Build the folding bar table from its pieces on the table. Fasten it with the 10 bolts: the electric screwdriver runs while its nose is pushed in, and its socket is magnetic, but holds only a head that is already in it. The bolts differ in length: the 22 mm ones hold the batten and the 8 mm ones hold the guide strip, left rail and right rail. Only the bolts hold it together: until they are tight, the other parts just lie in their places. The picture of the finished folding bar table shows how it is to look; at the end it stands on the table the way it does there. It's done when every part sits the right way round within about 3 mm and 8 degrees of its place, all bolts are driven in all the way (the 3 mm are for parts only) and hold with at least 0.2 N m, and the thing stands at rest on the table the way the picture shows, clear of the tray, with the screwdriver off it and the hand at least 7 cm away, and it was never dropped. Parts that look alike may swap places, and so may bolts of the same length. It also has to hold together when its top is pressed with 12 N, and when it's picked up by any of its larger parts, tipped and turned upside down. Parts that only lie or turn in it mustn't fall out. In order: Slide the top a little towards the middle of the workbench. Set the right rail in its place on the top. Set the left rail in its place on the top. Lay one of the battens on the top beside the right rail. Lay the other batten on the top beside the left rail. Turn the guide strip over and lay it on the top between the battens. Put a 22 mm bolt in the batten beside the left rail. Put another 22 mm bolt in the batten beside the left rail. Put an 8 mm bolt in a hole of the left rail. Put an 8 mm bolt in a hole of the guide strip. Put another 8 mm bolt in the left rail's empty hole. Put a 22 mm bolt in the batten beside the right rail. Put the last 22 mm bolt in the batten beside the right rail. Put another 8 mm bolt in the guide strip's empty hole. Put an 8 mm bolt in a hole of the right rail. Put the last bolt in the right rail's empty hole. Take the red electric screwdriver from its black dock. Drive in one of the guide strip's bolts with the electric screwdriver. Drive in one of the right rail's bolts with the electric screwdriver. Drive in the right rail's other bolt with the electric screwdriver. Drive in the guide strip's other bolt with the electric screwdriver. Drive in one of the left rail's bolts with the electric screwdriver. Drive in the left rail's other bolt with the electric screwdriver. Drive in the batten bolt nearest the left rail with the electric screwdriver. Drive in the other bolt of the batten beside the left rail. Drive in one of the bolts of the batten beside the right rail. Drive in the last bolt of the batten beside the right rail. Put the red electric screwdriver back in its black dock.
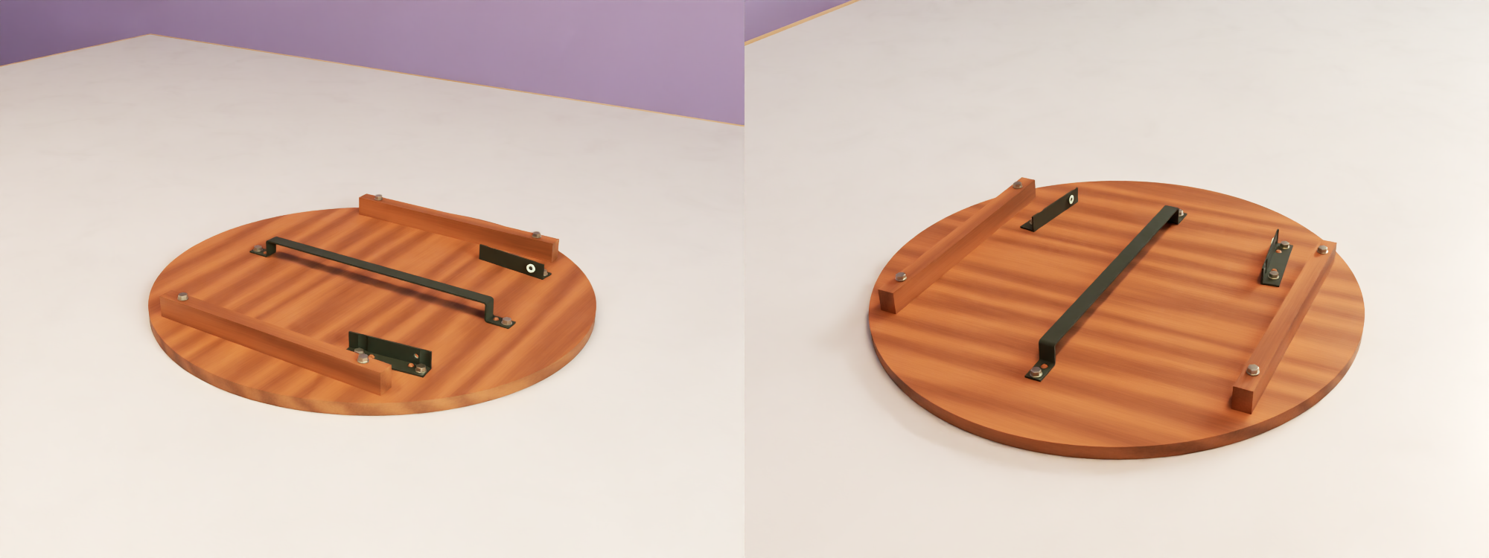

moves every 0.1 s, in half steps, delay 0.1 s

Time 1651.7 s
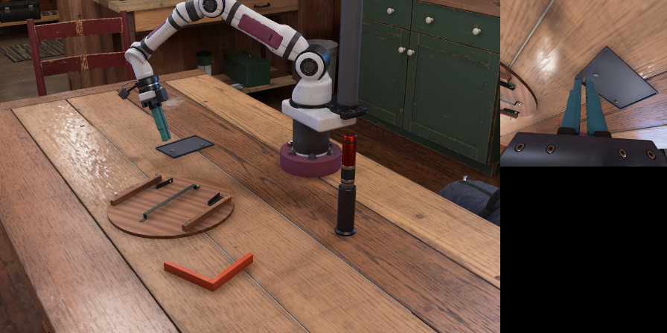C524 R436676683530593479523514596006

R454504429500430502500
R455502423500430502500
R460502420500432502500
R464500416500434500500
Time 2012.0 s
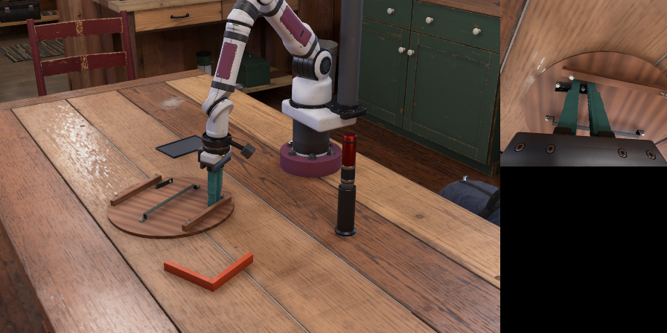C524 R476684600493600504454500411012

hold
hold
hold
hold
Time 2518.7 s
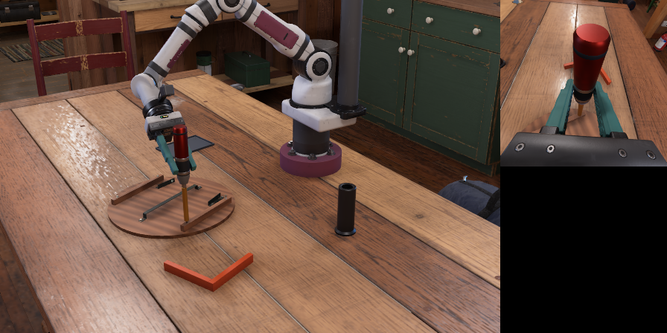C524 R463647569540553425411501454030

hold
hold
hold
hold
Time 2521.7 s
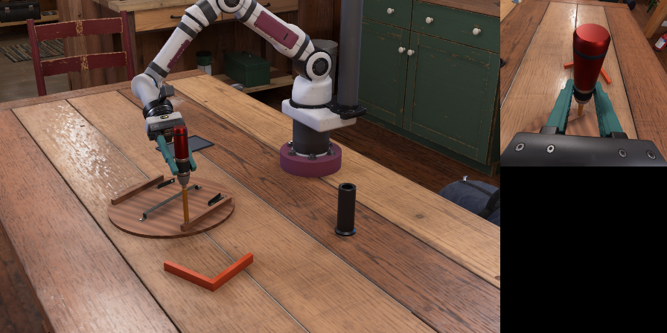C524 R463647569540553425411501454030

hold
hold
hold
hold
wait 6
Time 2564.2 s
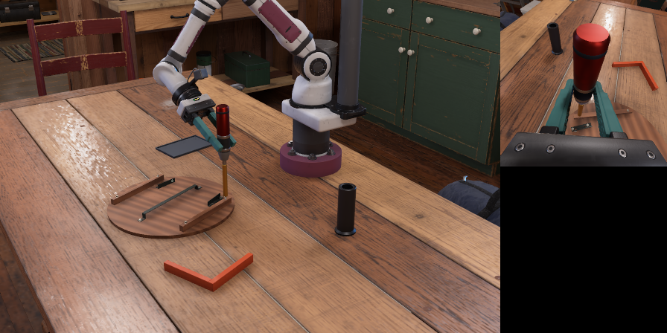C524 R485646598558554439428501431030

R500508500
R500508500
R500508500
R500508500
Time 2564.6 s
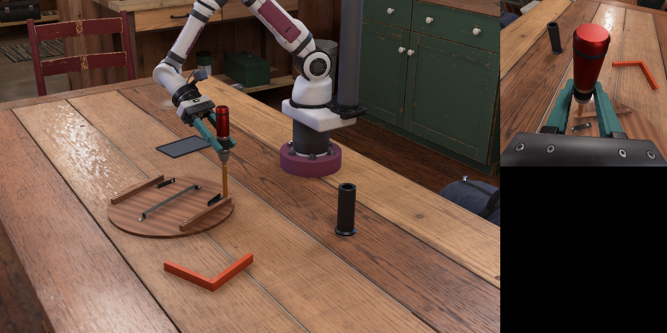C524 R485646598558554439427500431030

R500508502
R500506502500500500500
hold
R502506500
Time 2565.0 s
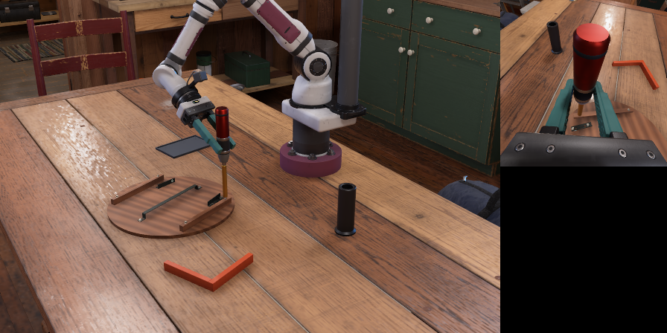C524 R485647598558553439427501431030

hold
hold
hold
R500506498
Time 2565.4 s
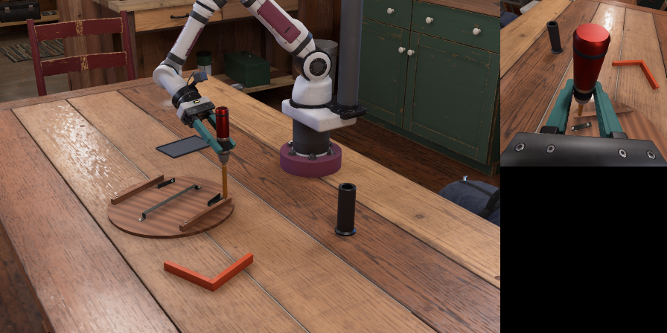C524 R485647598558554439427500431030

hold
hold
hold
R502504500
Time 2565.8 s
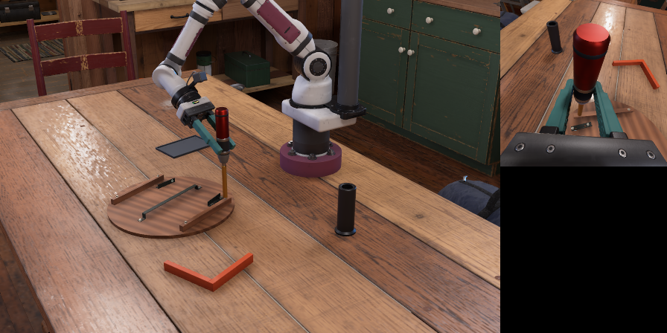C524 R485647598558554439427501431030

hold
R502506500
hold
hold
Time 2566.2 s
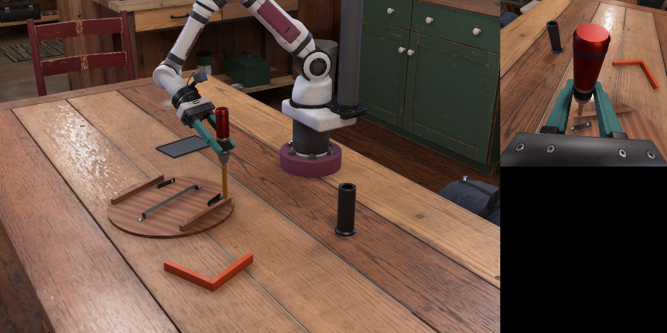C524 R485647598558554439427501431030

hold
hold
hold
hold
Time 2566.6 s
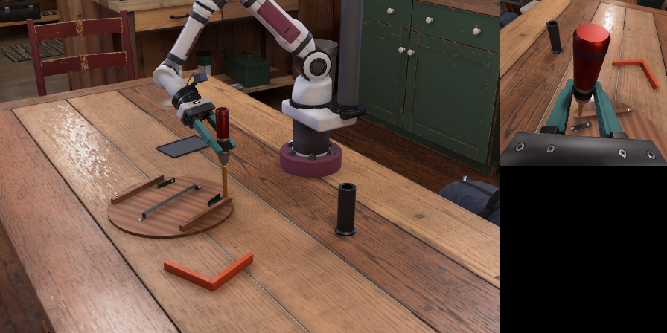C524 R485647598558554439427500431030

hold
hold
hold
hold
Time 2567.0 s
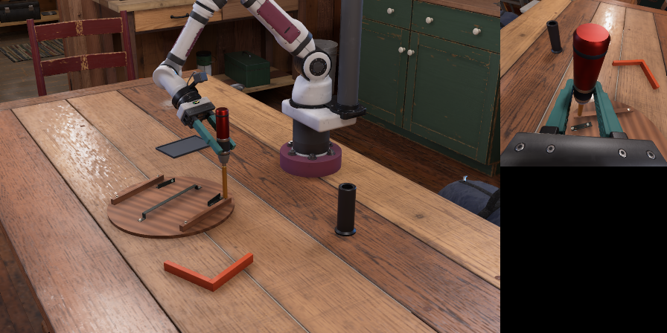C524 R485647598558554439427500431030

hold
hold
hold
hold
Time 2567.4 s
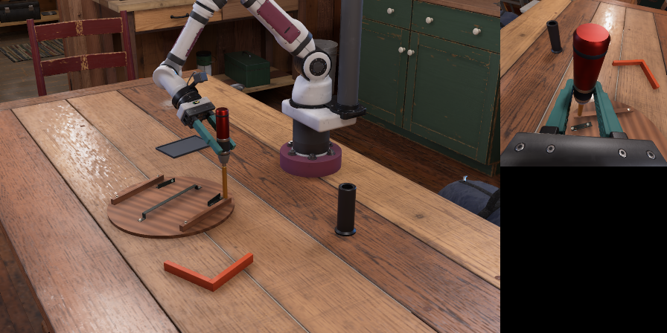C524 R485647598558554439427500431030

hold
hold
hold
hold
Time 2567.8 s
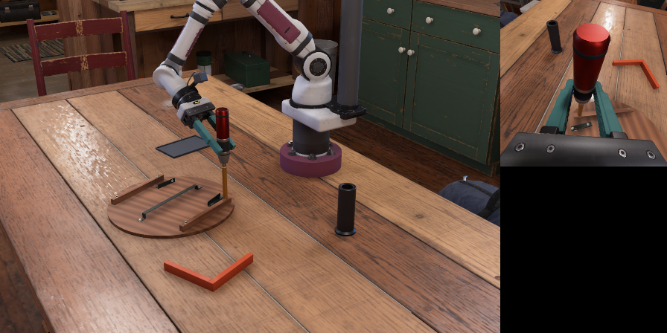C524 R485648598558554439427500431030

hold
hold
hold
hold
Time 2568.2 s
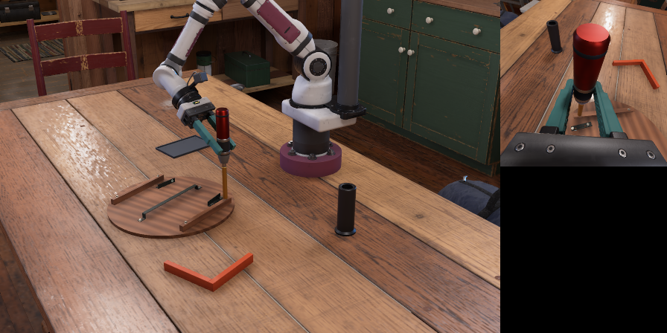C524 R485648598558554439427500431030

hold
hold
hold
hold
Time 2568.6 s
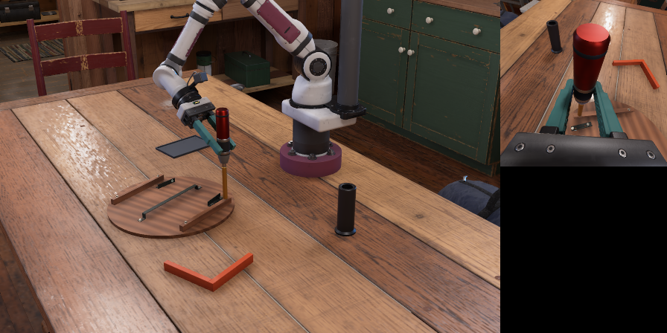C524 R485648598558554439427500431030

hold
hold
hold
hold
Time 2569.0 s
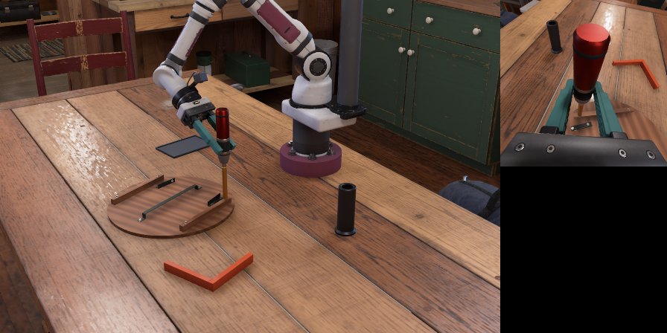C524 R485648598558554439427500431030

hold
hold
hold
hold
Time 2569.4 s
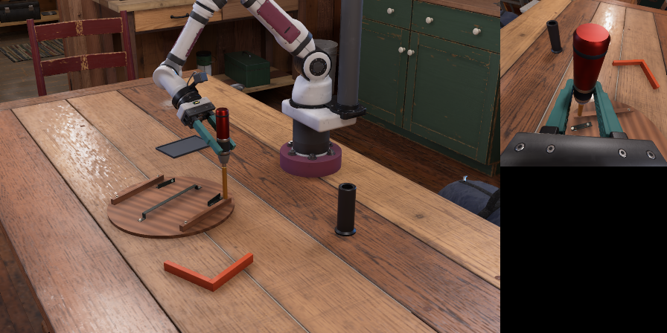C524 R485648598558554439427500431030

hold
hold
hold
hold
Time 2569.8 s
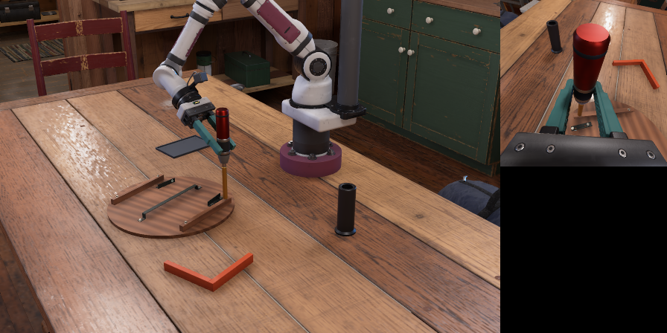C524 R485648598558554439427500431030

hold
hold
hold
hold
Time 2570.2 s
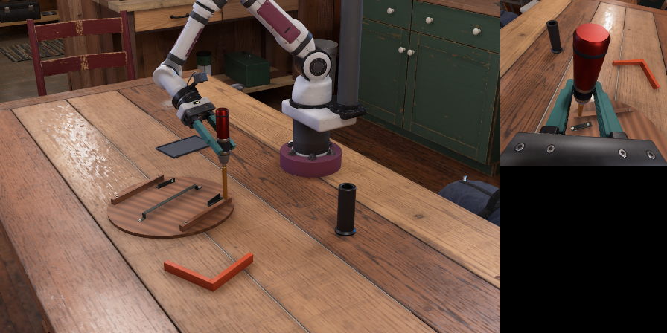C524 R485648598558554439427500431030

hold
R500504500
hold
hold
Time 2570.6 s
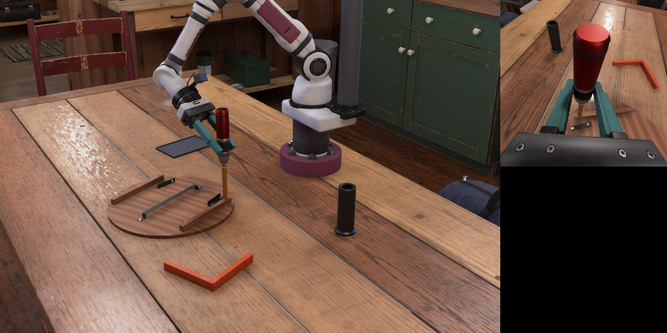C524 R485648598558554439427501431030

hold
hold
R502504500
hold
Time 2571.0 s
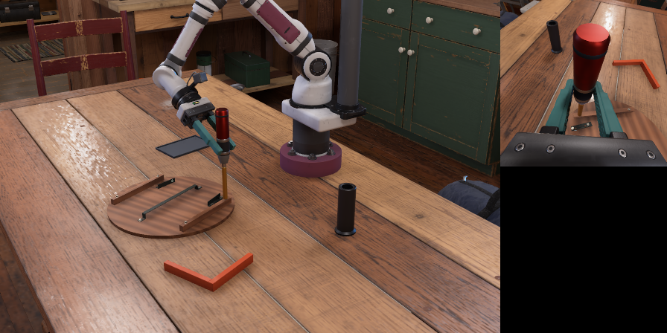C524 R485648598558554439427501431030

hold
R500504500
hold
hold
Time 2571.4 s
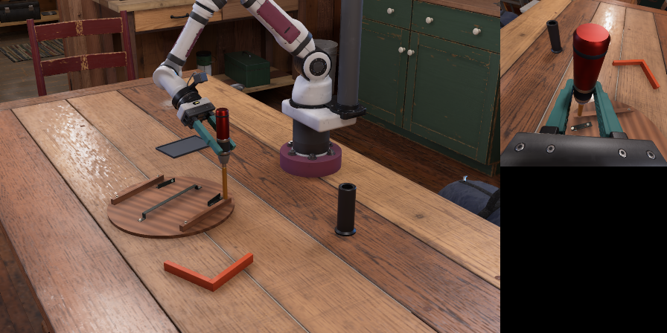C524 R485648598558554439427500431030

R502506500
hold
hold
hold
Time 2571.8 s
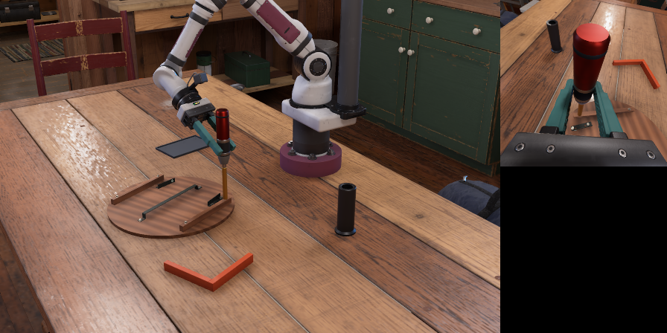C524 R485648598558554439427500431030

hold
hold
R500504498
hold
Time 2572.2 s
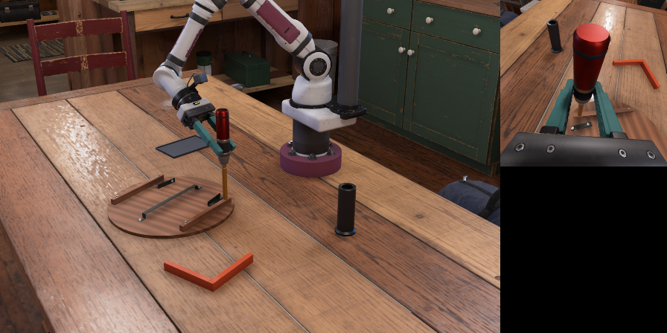C524 R485648598559554439428500431030

hold
hold
hold
R502506500
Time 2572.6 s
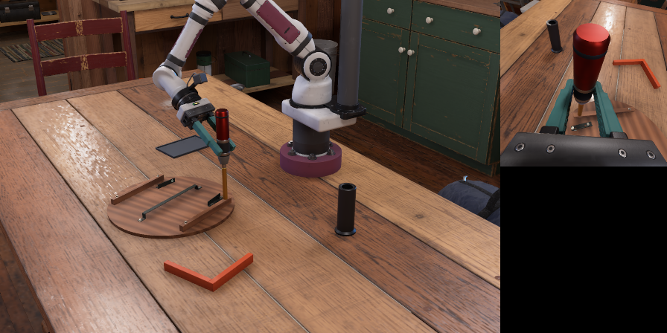C524 R485648598558554439427501431030

hold
hold
hold
hold
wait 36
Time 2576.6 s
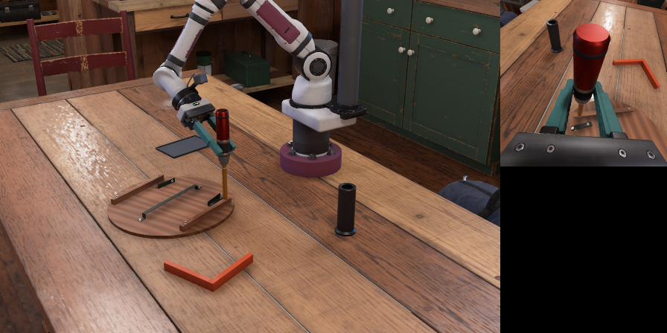C524 R485648598558554439427500431030

hold
hold
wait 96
R500502498
R500498498
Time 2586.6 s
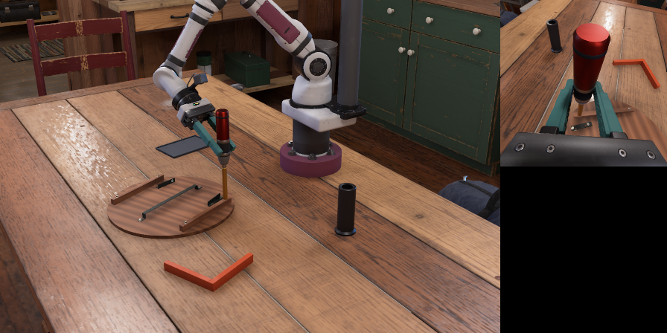C524 R485648598558554439427501431030

R503496496502500502500
R510500492504500509500
R516502489510500514500
R519502485511500516500
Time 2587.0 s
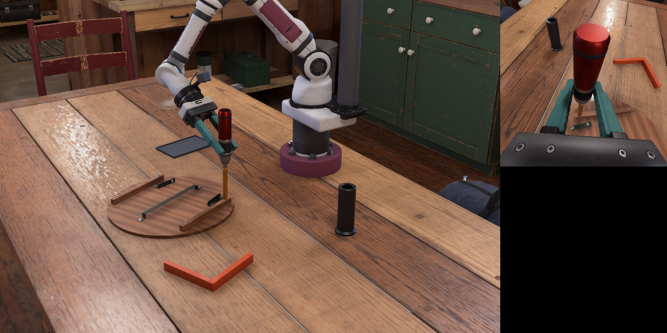C524 R486648596556559441427500431030

R522506482515500517500
R524506482515500519500
R524506482515500519500
R522506482515500517500
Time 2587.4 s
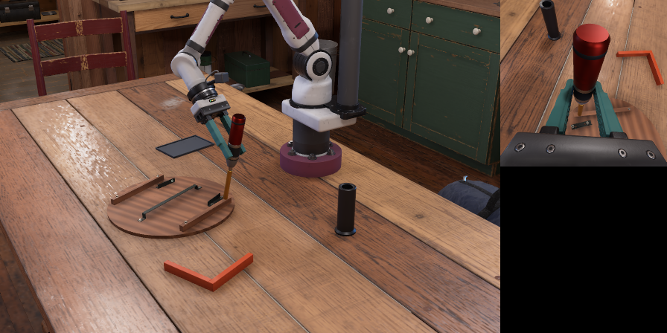C524 R491649593545573449427497431030

R521506484513500517500
R519508485510500514500
R514504488508500510500
R509500494505498505500
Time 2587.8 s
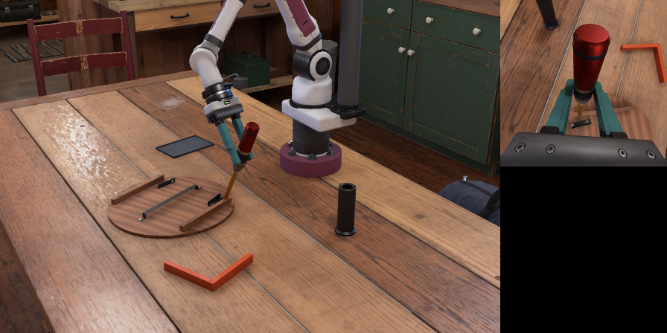C524 R495652589535584458428495431030

R505488497502500502500
R500472498
R506454491498498500500
R518440481496496497500
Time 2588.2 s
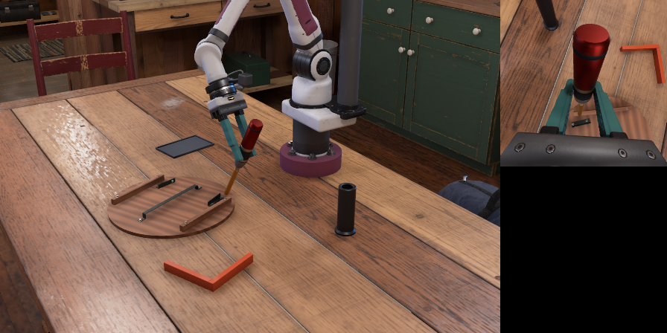C524 R496648588533585460428495431030

R538438468491494494500
R559444456485490491500
R574450450484486487500
R584456452484486485500
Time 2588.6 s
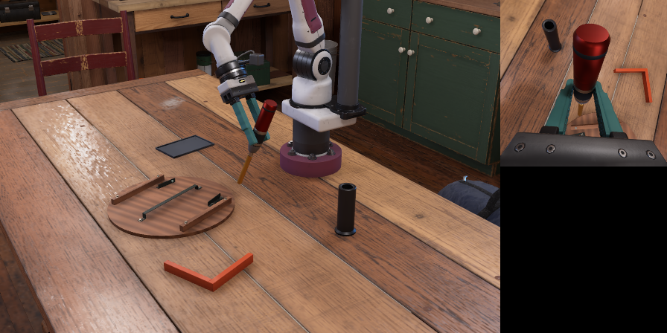C524 R506635580539581456432493427030

R589460455485486483500
R592464462485486481500
R595466470487486479500
R598468477490484478500
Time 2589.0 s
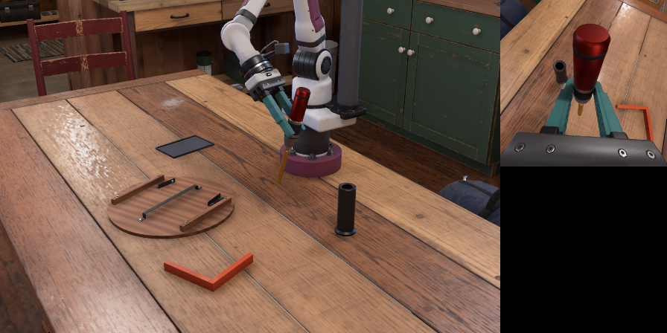C524 R526627571553571453439493421030

R598470485492484476500
R595472493494486475500
R582476499496488477500
R563484501497490483500
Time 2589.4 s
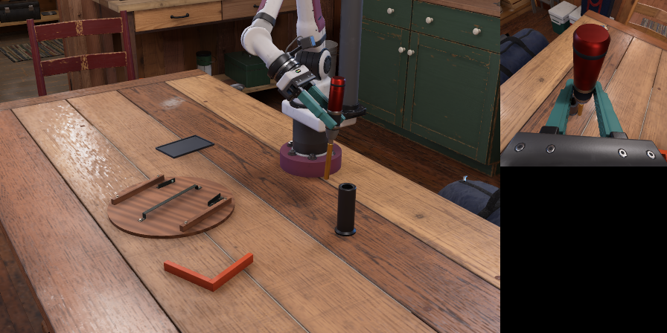C524 R547621568568559457447498415030

R540490501498494489500
R516494501499498494500
R502498500
hold
